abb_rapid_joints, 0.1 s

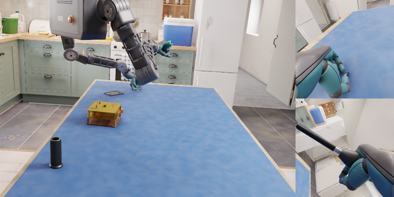R joints 12 29 -40 120 -37 -52 29, 571 -133 305, 76 -29 -58, 64 46 61, 0, tips 14 33 123, 19 39 121, 6 42 77, -10 38 74. L joints 18 22 -36 75 24 -39 34, 574 145 0, 0 -29 -96, -100 1 0, 5, tips 18 -33 106, 18 -61 108, 6 -44 74, -10 -40 66. Torso joints 608. Base. Camera -886 -1397 567, 69 67 -28, 71 -70 6
T_ROB_R: MoveAbsJ [11.9,28.8,-39.7,120.2,-36.6,-52.1,29.1], vmax, fine, tool0;
T_ROB_R: g_MoveTo 0.0;
T_ROB_R: Set_thumb [13.8,32.9,122.8];
T_ROB_R: Set_index [18.8,38.7,120.9];
T_ROB_R: Set_middle [6.1,41.8,76.8];
T_ROB_R: Set_ring [-9.7,38.1,74.1];
T_ROB_L: MoveAbsJ [18.0,22.1,-36.3,75.0,23.9,-38.9,34.0], vmax, fine, tool0;
T_ROB_L: g_MoveTo 4.6;
T_ROB_L: Set_thumb [17.7,-32.8,106.2];
T_ROB_L: Set_index [18.1,-61.1,107.7];
T_ROB_L: Set_middle [6.1,-43.5,73.7];
T_ROB_L: Set_ring [-10.1,-40.5,66.0];
Set_torso [607.9];
Set_base [0.0,0.0,0.0];

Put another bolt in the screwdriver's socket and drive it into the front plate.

T_ROB_R: MoveAbsJ [12.0,28.8,-39.7,120.4,-36.1,-52.4,28.8], vmax, fine, tool0;
T_ROB_R: Set_thumb [30.1,70.2,103.6];
T_ROB_R: Set_index [24.8,14.2,103.2];
T_ROB_R: Set_middle [6.5,42.4,71.9];
T_ROB_R: Set_ring [-9.8,40.3,66.1];
T_ROB_L: MoveAbsJ [17.8,23.4,-35.9,76.7,24.9,-39.9,33.7], vmax, fine, tool0;
T_ROB_L: g_MoveTo 4.8;
T_ROB_L: Set_thumb [18.1,-33.0,106.5];
T_ROB_L: Set_index [18.1,-61.2,107.7];
T_ROB_L: Set_middle [6.1,-43.9,74.0];
T_ROB_L: Set_ring [-10.1,-40.5,66.1];
Set_base [0.1,0.0,0.0];
